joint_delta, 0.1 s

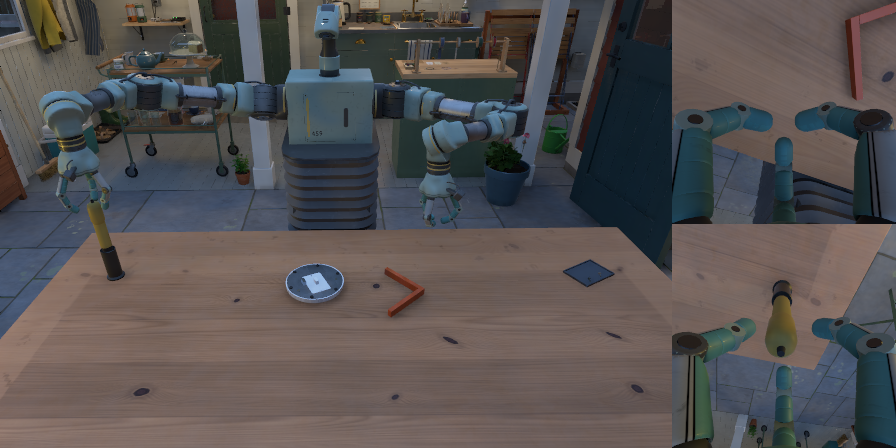R joints 120 61 -124 53 -113 115 -125, 488 -614 996, 0 0 -100, -26 -97 0, 61, tips 0 -39 147, 33 19 147, -33 19 147. L joints 91 57 -89 118 -129 110 -10, 448 289 900, 8 4 -100, 82 -57 4, 24, tips 0 20 132, 17 -10 132, -17 -10 133. Torso joints 300. Base. Camera 1533 26 1545, -86 -1 -51, 0 100 -1

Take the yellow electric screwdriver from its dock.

R460518520527513454538501t500500500i500500500m500500500 L500500500500500500500499t500500500i500500500m500500500 B500500500
